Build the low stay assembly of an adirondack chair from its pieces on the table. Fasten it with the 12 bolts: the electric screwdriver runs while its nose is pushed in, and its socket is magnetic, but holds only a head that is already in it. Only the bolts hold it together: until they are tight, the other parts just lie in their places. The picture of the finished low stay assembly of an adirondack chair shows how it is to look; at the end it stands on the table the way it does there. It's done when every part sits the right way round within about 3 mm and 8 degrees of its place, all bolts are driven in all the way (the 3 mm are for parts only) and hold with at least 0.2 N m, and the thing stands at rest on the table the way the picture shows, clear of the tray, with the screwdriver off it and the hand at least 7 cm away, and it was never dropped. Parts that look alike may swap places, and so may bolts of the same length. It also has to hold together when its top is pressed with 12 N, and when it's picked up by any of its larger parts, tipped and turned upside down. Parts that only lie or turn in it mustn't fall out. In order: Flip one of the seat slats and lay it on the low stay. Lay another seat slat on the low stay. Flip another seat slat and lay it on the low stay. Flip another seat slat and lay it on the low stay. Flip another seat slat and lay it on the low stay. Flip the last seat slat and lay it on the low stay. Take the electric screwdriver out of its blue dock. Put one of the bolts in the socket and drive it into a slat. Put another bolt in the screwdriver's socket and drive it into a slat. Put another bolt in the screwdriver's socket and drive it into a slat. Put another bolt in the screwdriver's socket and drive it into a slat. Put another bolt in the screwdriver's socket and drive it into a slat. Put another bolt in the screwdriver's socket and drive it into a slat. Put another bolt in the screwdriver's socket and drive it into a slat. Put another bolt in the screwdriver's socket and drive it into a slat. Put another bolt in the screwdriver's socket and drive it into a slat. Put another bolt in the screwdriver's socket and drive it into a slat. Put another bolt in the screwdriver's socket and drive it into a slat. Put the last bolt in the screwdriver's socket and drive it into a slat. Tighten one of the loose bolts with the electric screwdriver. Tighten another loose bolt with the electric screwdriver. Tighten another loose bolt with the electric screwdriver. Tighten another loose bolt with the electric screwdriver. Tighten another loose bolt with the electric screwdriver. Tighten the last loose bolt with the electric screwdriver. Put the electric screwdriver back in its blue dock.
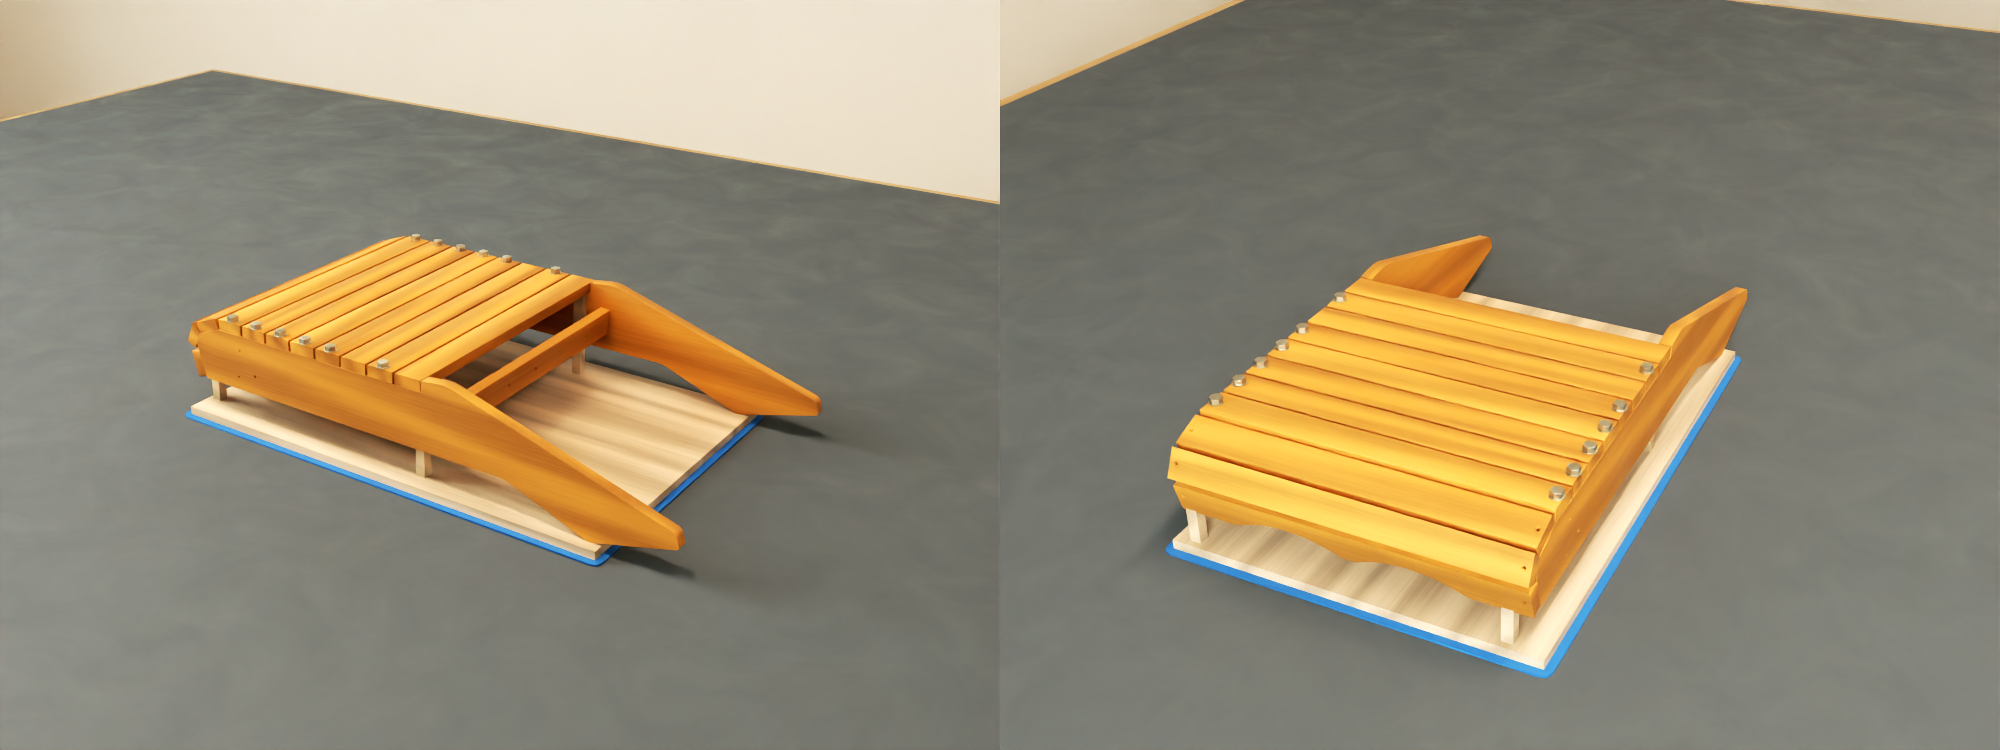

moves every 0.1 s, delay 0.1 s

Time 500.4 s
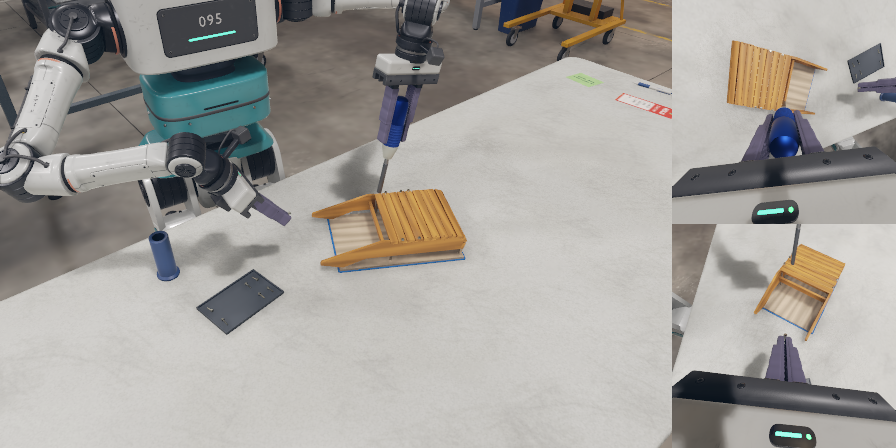C539 R473674465552580531551500414002e361631446 L526648498482597487413478455037e552596578

L459494471487511513500
L461495473487510513500
L465495477487509512500
L470495482488508510500
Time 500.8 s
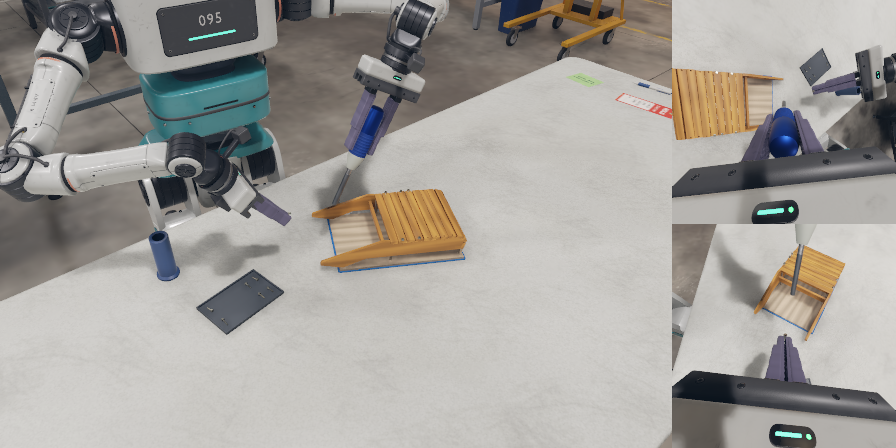C539 R473674465552580531551500414002e361631446 L506646484457586473415451479037e551600574

L476495485490506508500
L482497489493504505500
L488497493496502503500
L495498497
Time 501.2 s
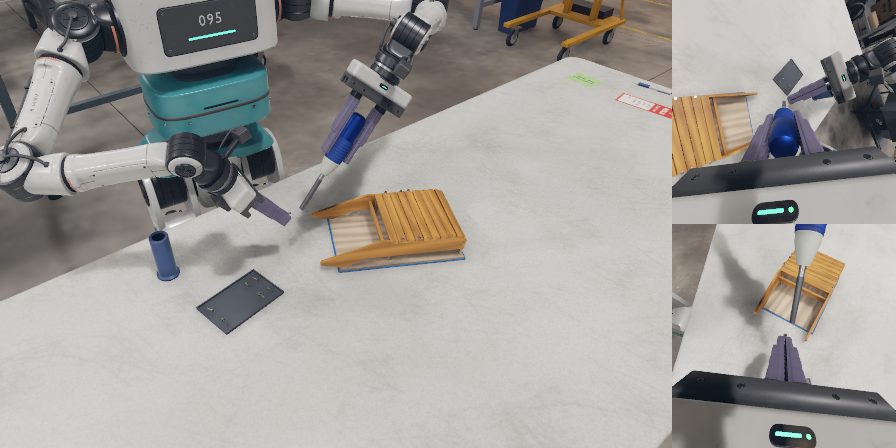C539 R473674465552580531551500414002e361631446 L496645477447577466419441492037e551604572

hold
hold
L500499500
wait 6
L497501502e501497502
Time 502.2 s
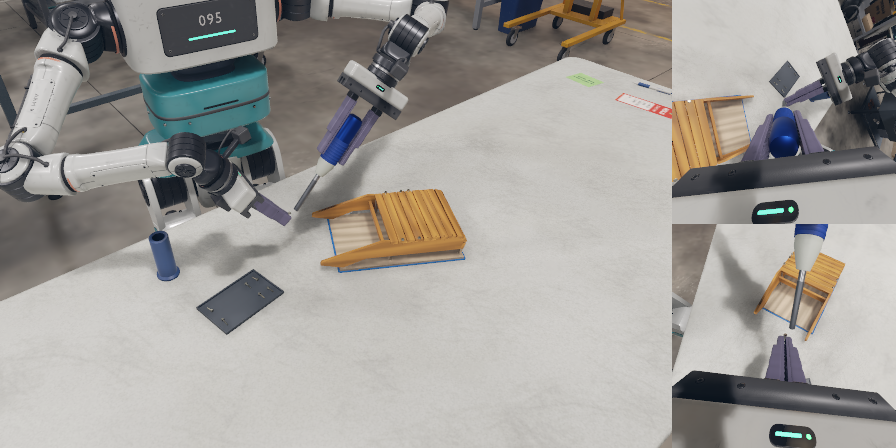C539 R473674465552580531551500414002e361631446 L496645477446577466420441493037e551604572

L494503503
L494503502
L494502501
L495503501
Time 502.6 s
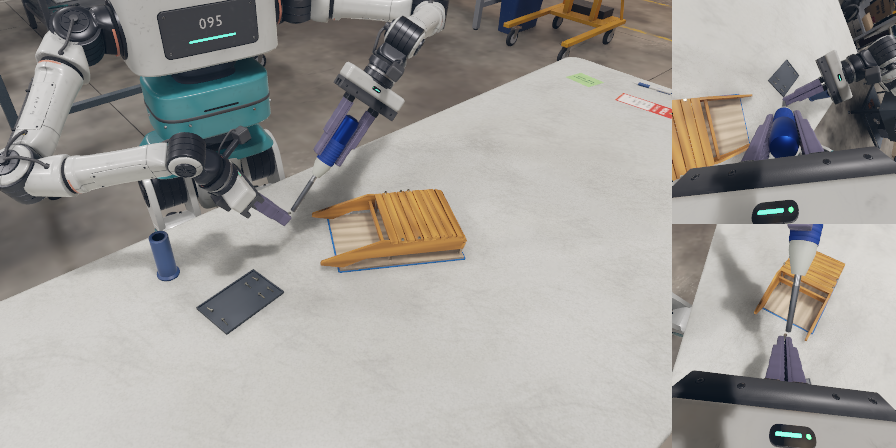C539 R473674465552580531551500414002e361632446 L494646477446577466420441493037e551603572

R500499500 L497503500
R500499500 L498502501
L498501502
L499501502
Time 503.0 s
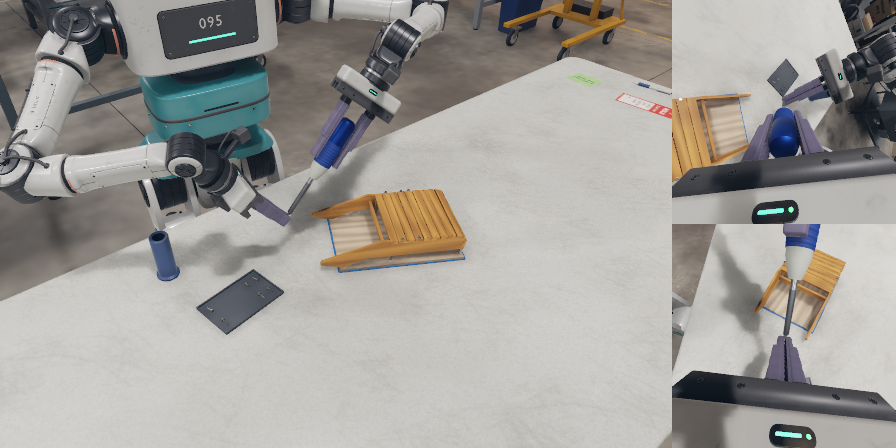C539 R473674465552580531551500414002e361632446 L492647478446577465420441493037e551604572

L500500500500501501500
L500500499
L499500498
L498499499
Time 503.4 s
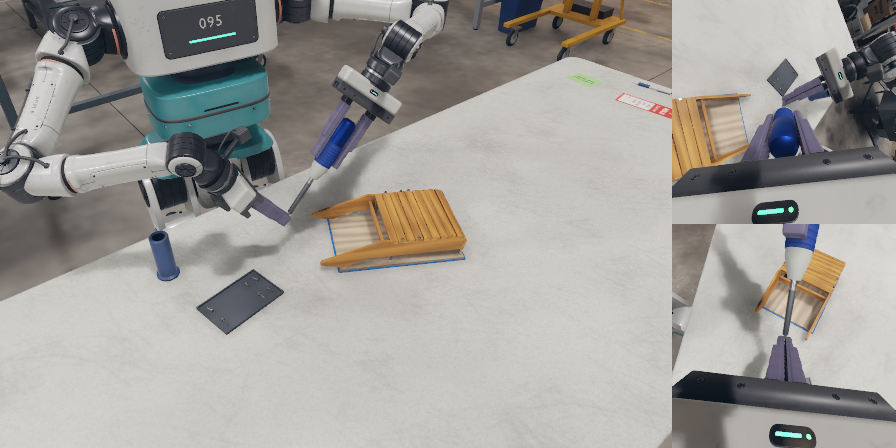C539 R473674465552580531551500414002e361632446 L493647478445576466420440493037e551604572

L497499500
L497499501
L497499501500499501500
L497500501503495503500
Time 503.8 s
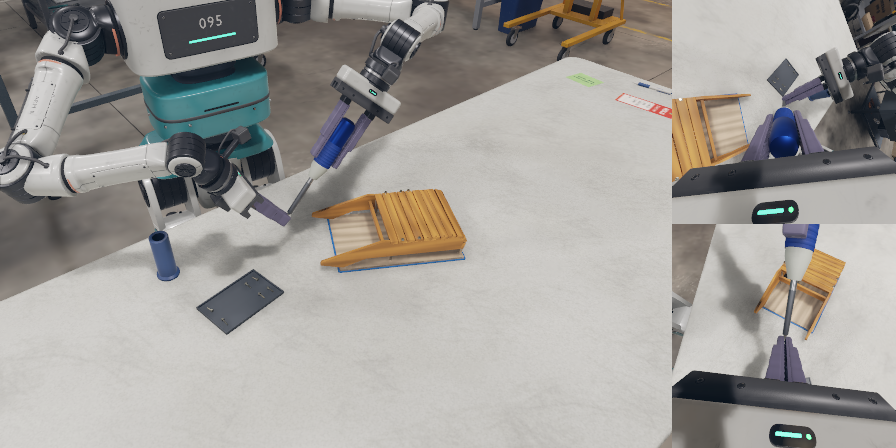C539 R473674465552580531551500414002e361632446 L492647478446577465420441493037e551604572

L498501500508490505500
L498501499514482509500
L498501500520473512500
L498500500523468514500
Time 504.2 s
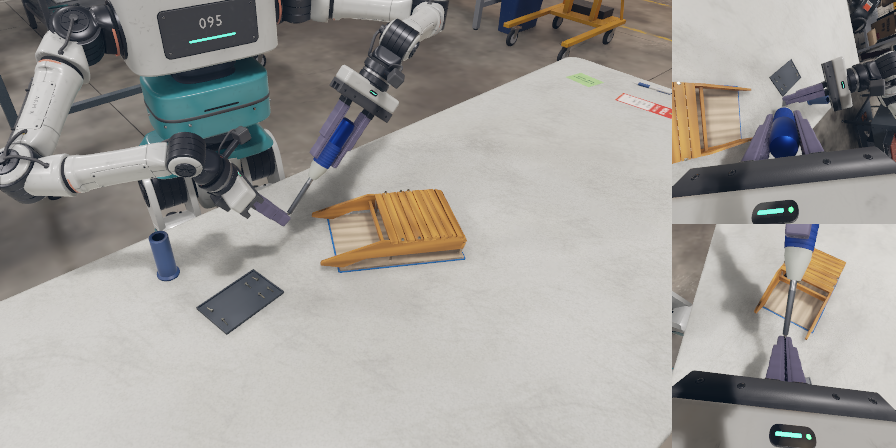C539 R473674465551580531551500414001e361632446 L492647478447577466430437467037e551603572

L498500500525466515500
L499500500525465516500e500493499
L499501500525465516500
L498501501524467514500
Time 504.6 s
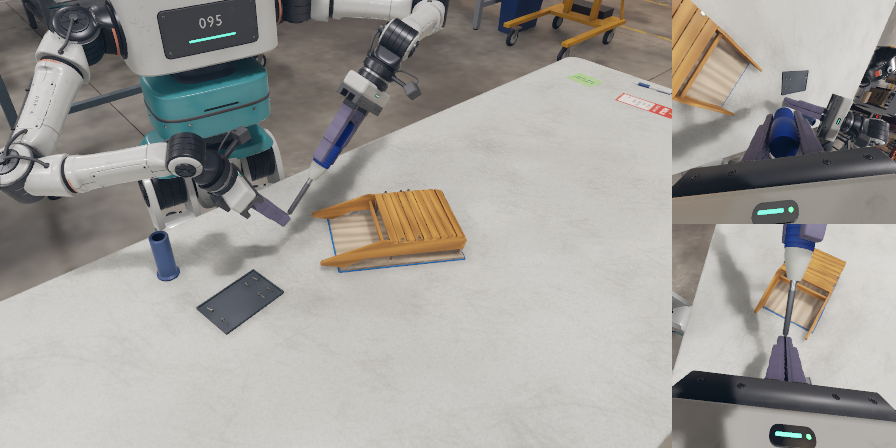C539 R473674465551580531551500414002e361631446 L491647479447578466474447419037e551600572

L498501501521472512500
L499500500512484507500
R501498500500500499500 L500500501504495503500
hold
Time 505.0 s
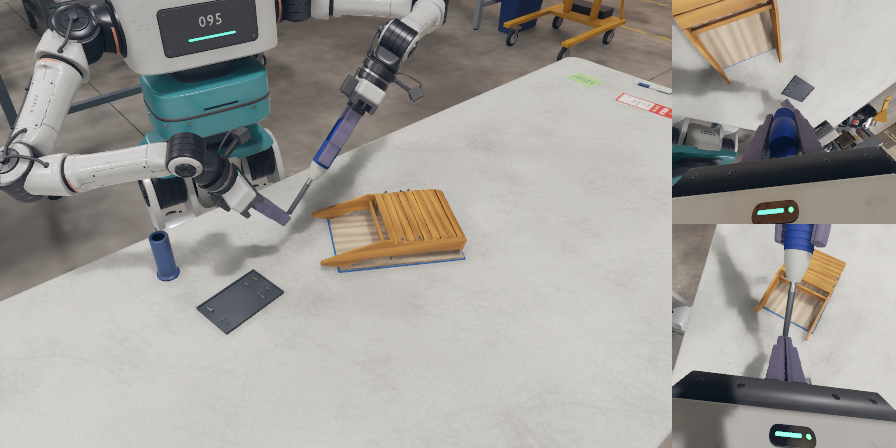C539 R473674465552580531552500414001e361631446 L491647479447578467510467406037e551600572

R500499500
hold
hold
L499500500
hold
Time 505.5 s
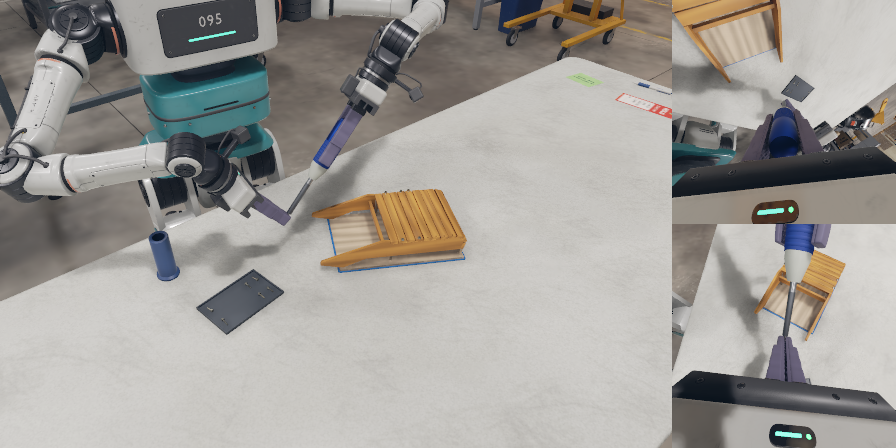C539 R473674465552580531552500414001e361631446 L491647479447578467511467406037e551600572

R501500500500500500521
L500499501
hold
hold
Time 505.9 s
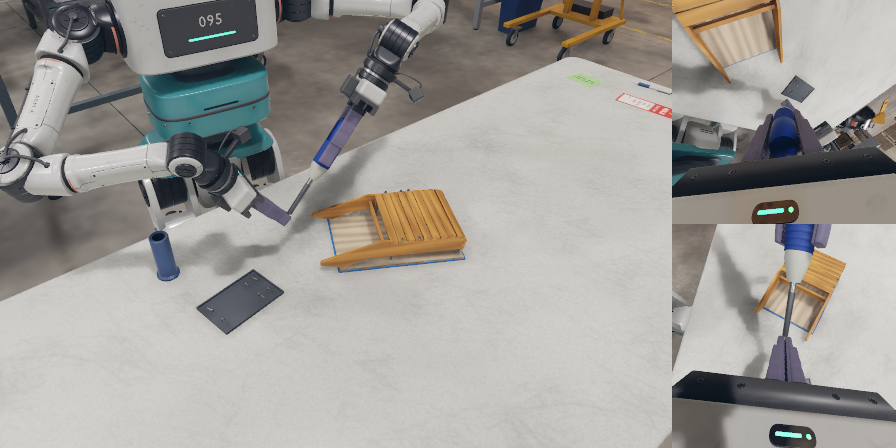C539 R473674465552580531552500414005e362631446 L491647479447578467510467406037e551600572

hold
hold
hold
hold
hold
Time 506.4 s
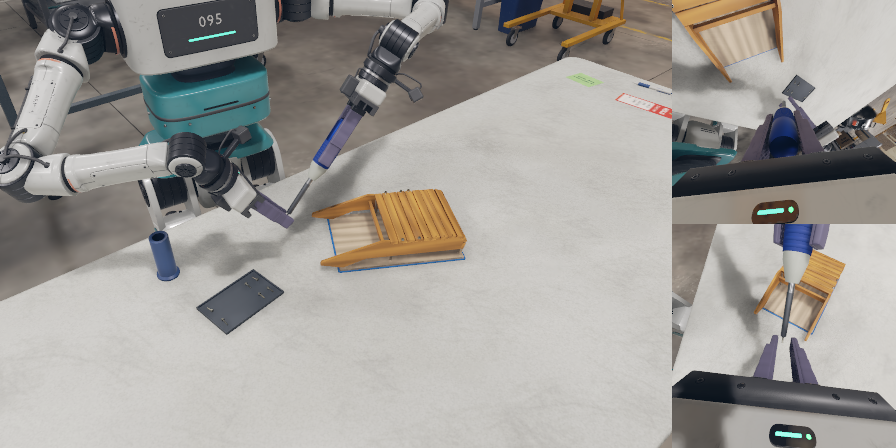C539 R473674465552580531552500414022e362631446 L491647479447578467510468406037e551600572

hold
hold
hold
hold
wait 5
